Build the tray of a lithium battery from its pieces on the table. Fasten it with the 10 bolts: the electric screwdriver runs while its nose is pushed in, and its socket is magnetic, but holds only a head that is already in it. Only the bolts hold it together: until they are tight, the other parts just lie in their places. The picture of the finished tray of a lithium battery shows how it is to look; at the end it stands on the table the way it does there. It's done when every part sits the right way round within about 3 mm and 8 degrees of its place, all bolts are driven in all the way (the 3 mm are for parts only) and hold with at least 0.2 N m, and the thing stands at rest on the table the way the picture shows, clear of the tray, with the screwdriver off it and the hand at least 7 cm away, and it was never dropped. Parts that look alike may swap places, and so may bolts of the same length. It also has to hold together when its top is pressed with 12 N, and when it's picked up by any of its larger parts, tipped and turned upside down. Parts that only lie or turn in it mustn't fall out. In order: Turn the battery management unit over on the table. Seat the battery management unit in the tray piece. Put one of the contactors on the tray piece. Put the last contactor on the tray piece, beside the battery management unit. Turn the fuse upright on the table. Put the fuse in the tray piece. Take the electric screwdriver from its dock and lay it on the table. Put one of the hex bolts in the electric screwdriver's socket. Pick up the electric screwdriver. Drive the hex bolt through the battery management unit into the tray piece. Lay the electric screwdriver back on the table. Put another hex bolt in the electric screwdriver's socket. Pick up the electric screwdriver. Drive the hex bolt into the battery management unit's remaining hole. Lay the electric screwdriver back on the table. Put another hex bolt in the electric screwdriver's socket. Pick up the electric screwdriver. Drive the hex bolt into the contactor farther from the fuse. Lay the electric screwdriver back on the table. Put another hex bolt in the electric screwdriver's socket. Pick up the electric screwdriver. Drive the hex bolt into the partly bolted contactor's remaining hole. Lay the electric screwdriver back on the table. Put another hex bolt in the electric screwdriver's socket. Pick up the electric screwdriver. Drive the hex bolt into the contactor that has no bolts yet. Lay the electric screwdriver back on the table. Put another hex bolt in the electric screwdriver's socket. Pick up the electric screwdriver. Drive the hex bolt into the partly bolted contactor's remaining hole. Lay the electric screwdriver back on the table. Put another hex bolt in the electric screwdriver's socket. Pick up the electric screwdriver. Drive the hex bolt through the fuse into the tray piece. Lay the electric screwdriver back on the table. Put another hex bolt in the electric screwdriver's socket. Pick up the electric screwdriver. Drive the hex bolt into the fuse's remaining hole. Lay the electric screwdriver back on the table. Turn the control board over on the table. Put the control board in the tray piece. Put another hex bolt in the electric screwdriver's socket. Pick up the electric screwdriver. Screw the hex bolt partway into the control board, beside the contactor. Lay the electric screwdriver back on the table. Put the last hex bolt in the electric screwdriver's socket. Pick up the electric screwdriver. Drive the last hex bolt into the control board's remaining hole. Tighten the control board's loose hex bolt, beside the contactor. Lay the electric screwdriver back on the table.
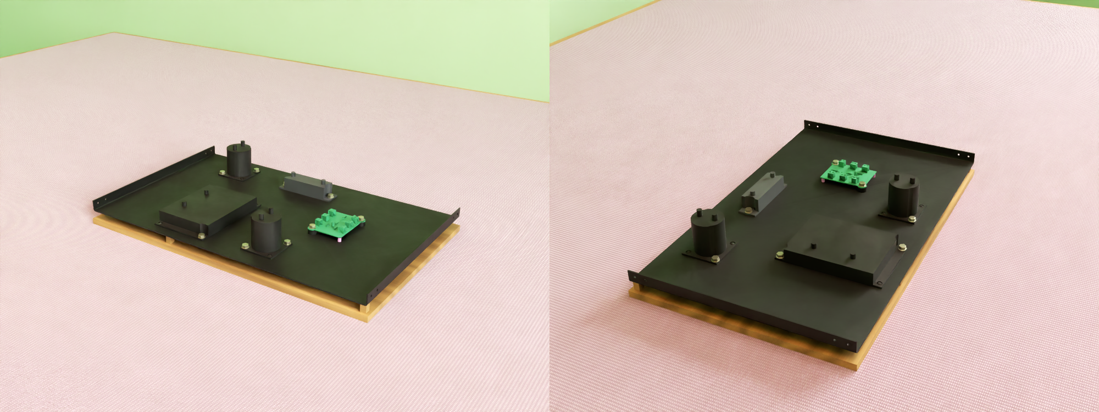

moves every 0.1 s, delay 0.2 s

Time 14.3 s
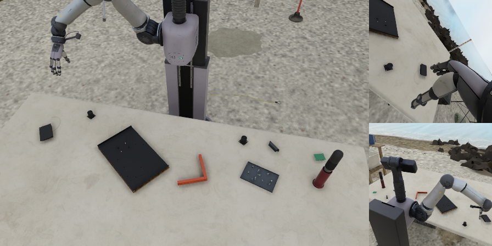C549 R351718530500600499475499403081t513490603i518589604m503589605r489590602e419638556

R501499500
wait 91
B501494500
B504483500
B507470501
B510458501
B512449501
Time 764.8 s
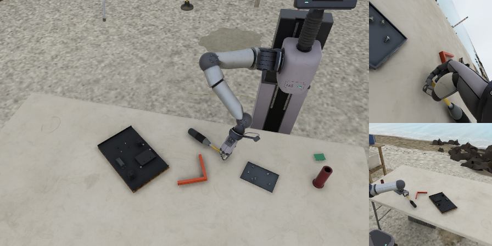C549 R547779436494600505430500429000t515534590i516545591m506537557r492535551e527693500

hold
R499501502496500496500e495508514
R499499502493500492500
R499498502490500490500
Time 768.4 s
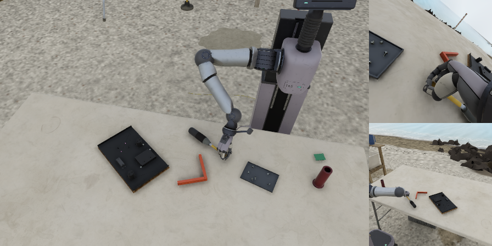C549 R548779435519596482430501429000t515535590i516545591m506537557r492535551e523700516

hold
Rm500500501
hold
hold
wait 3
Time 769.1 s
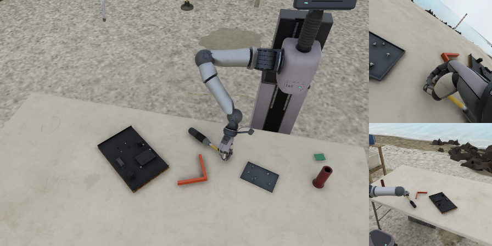C549 R548779434519596482430501429000t515535589i516545591m506537558r492535551e523700515

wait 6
R501498500501500501500
R503493499503500503500
R504486498505500506500
R505480496508500509500
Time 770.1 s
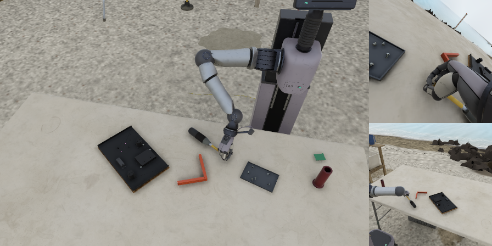C549 R548778435518597483430501429000t515535589i516545591m506537558r492535551e523699515

R505475495510500511500
R504472496512500513500
R504472498511500512500
R503480500508500509500
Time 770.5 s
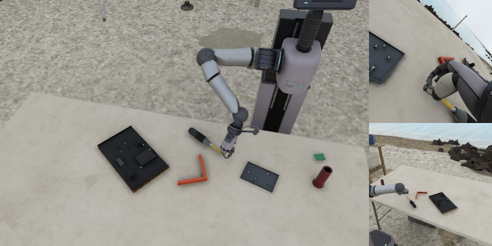C549 R549770433507600493430500429000t515535589i516545591m506537558r492535551e525692508

hold
hold
hold
hold
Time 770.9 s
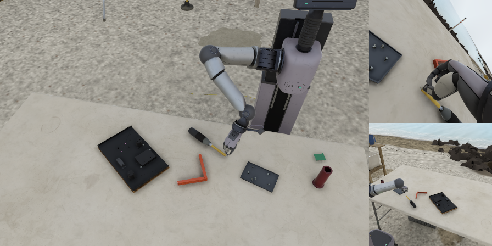C549 R550765434499600500430500429000t515535589i516545591m506537558r492535551e527687504

hold
hold
hold
hold
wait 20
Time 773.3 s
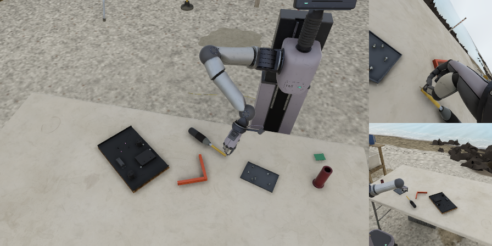C549 R550765434499600500430500429000t515535589i516545591m506537558r492535551e527687504

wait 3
R501497500
R501492500e499494501
R501484500e499486501
R501477500e499478500
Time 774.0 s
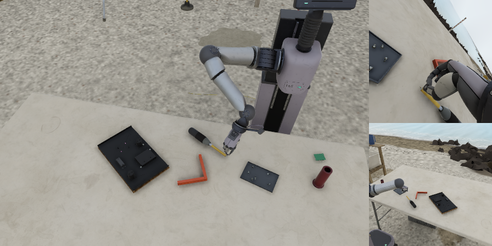C549 R550765434499600500430500429000t515535589i516545591m506537558r492535551e527687504

R501470500e500471500
R501465500e500465500
R501461500e500460500
R501458500e499458500
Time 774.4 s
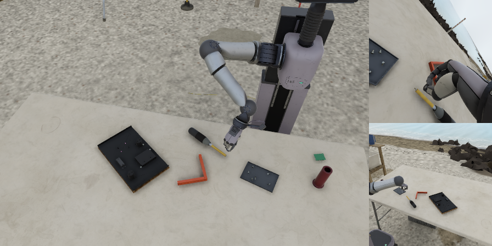C549 R550755433499600500430500429000t515535589i516545591m506537558r492535551e527677505

R501457500e498457499
R501459500e497459498
R501462501e496462497
R500467501e494466497
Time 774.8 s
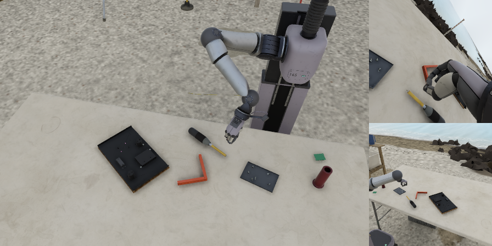C549 R550741433499600500430500429000t515535589i516545591m506537558r492535551e528663505

R501474500e494472496
R501481500e493480495
Re493489496
hold
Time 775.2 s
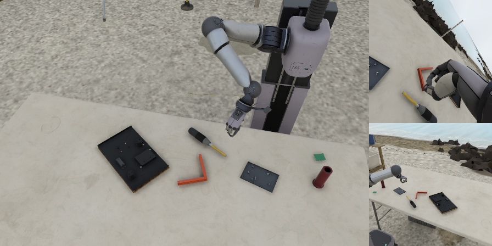C549 R550731433499600501430500429000t515535589i516545591m506537558r492535551e528653505

hold
hold
hold
R501498500
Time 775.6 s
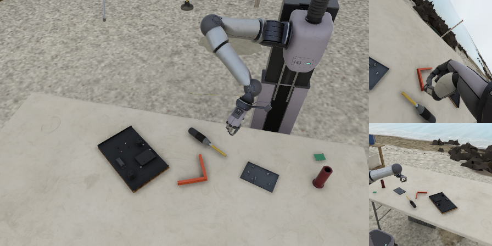C549 R550730434499600501430500429000t515535589i516545591m506537558r492535551e527652504

hold
hold
B496500500
B486501500
B472503499
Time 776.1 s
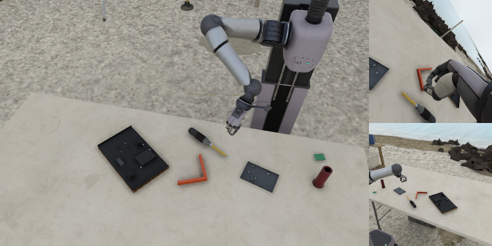C549 R550730434499600501430500429000t515535589i516545591m506537558r492535551e527652505

B458505499
B448505499
B443505499
B443506499
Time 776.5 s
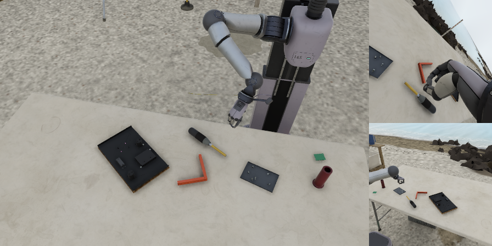C549 R555730450499600500430500429000t515535589i516545591m506537558r492535551e533652522

B448506499
B456504499
B467503499
B481502500
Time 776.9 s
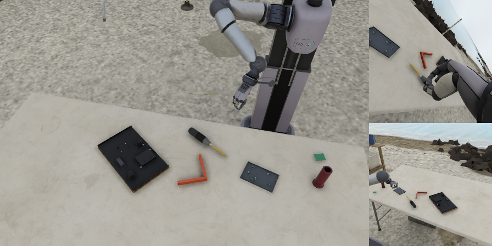C549 R562730473499600500429499429000t515535589i516545591m506537558r492535551e540652544

hold
hold
hold
hold
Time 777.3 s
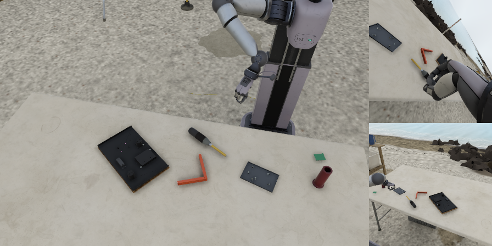C549 R563730477499600500429500429000t515535589i516545591m506537558r492535551e542652548

hold
hold
hold
hold
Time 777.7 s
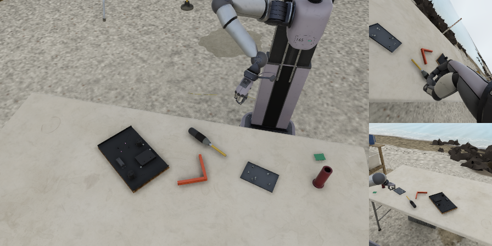C549 R563730477499600500429500429000t515535589i516545591m506537558r492535551e542652548

hold
hold
hold
hold
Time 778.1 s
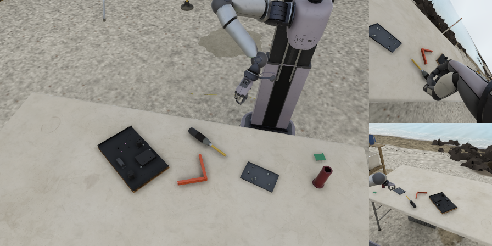C549 R563730477499600500429500429000t515535589i516545591m506537558r492535551e542652548

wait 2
R495503499
R481512495
R468522491
R462529488
R460531487
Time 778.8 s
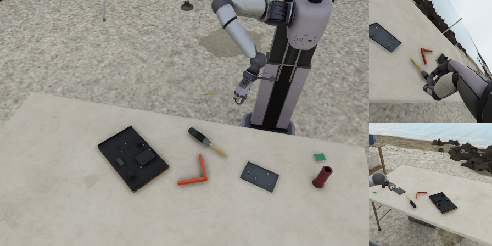C549 R560732476499600500429500429000t515535589i516545591m506537558r492535551e541654548

R460532486
R459532486500499500500
R457532486
R456531486
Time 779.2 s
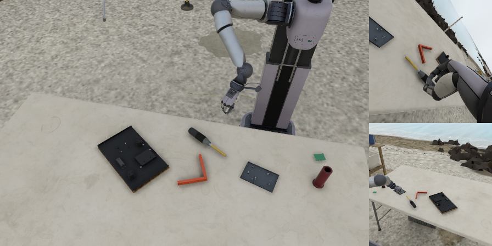C549 R546744471499600501429500429000t515535589i516545591m506537558r492535551e541657545

R456531486
R457531485e506520478
R457531486
R463526489
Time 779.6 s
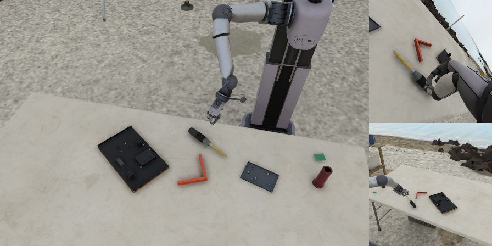C549 R530755466500600501430500429000t515535589i516545591m506537558r492535551e543663537

R477516494
hold
R498500500
hold
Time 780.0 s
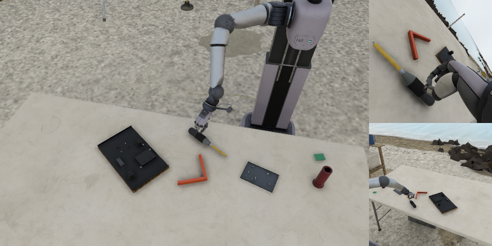C549 R519763463500600501430500429000t515535589i516545591m506537558r492535551e545668532

hold
R501499500
hold
Rt500498504i499504505m500500503r500499501
Rt499486512i498517513m499500517r500496511
Rt499468515i499533514m497520540r499506535
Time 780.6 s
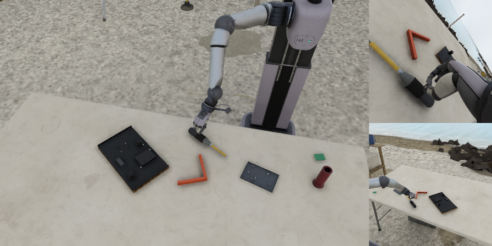C549 R518763463499600500430500429000t515535589i516545591m506537558r492535551e545668532

Rt498461510i502537507m497541543r498535549
Rt498469503i503527500m498551529r498558538
Rt499481498i503513498m500537509
Ri502505499m501517501r500523502
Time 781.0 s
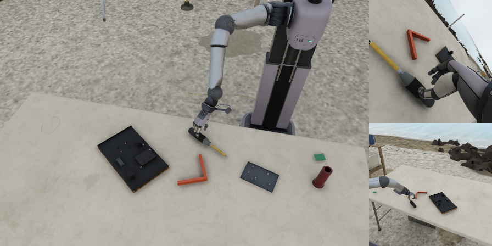C549 R518763463499600500430500429056t513503605i515580606m503561602r490549595e545668532

Rt500496499m501507499r500509499
hold
Rr500504499
hold
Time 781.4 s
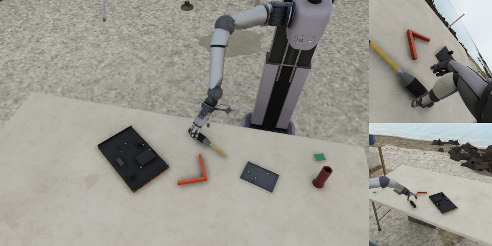C549 R518763463499600500430500429081t512490603i518589604m503589605r490587603e545668532

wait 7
R501500500t500505501i500496501m500497500r500497500
R501509502t500515501i500486501m500488500r500489500
R502520503500501500500i500486501m500487500r500488500
R503527504t500507500i500490500m500488500r500488500
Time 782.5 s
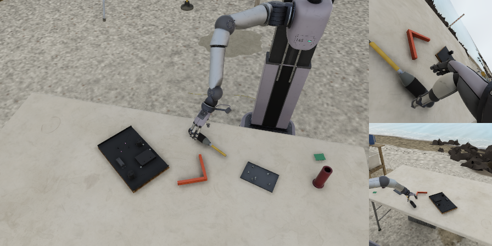C549 R518764463499600500430500429077t512495604i518583605m504586605r490586602e545669531

R503527502500502500500t500504500m500495500r500495500
R503524502t500505500i500499500m500499500r500496500
R502520502t500502500m500498500
R501513502
